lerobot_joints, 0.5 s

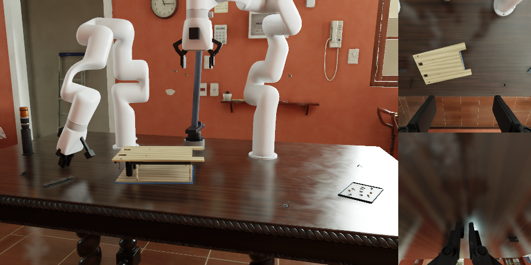R joints 27 10 -29 145 -37 35 -52, 427 -409 33, -6 -42 -91, 99 -14 0, 14. L joints 51 -16 -12 105 -3 90 -141, 378 103 397, 0 0 -100, 0 100 0, 89. Camera 1505 368 386, -96 -22 -19, -22 97 1
{"right_j1.pos": 26.6, "right_j2.pos": 9.8, "right_j3.pos": -28.8, "right_j4.pos": 145.2, "right_j5.pos": -37.4, "right_j6.pos": 34.8, "right_j7.pos": -51.5, "right_grip.pos": 16, "left_j1.pos": 50.5, "left_j2.pos": -15.8, "left_j3.pos": -12.2, "left_j4.pos": 105.0, "left_j5.pos": -3.3, "left_j6.pos": 90.4, "left_j7.pos": -141.2, "left_grip.pos": 100}

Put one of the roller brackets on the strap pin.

{"right_j1.pos": 26.7, "right_j2.pos": 10.4, "right_j3.pos": -28.7, "right_j4.pos": 145.2, "right_j5.pos": -37.4, "right_j6.pos": 34.2, "right_j7.pos": -51.1, "right_grip.pos": 16, "left_j1.pos": 50.5, "left_j2.pos": -15.8, "left_j3.pos": -12.2, "left_j4.pos": 105.0, "left_j5.pos": -3.3, "left_j6.pos": 90.5, "left_j7.pos": -141.3, "left_grip.pos": 100}
